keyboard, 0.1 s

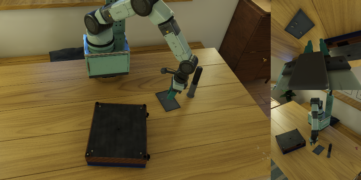R 221 826 744, -20 98 3, -14 0 -99, 27. Camera 973, 3 73 68, 100 -5 0

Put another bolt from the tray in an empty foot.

> d6 f3 w14 q6 l2 x3
